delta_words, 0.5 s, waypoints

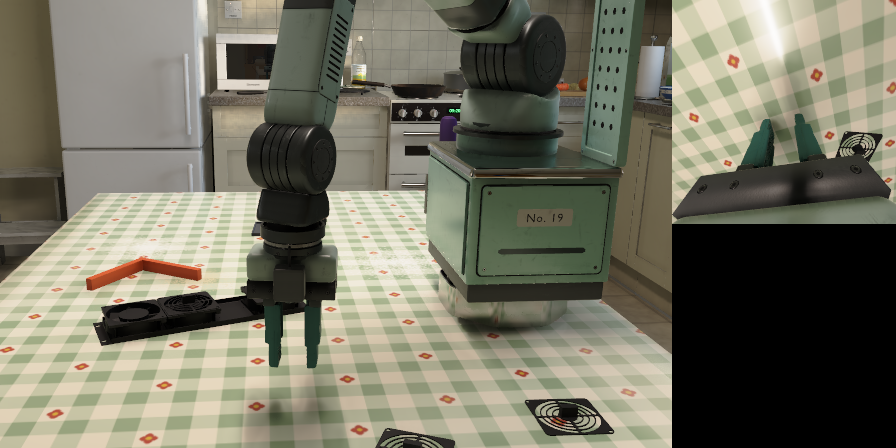R -44 344 733, 0 100 0, 100 0 -5, 31. Camera 400, 0 25 97, 100 -1 0

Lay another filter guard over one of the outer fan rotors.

R right 126 down 10 near 113 cw 16
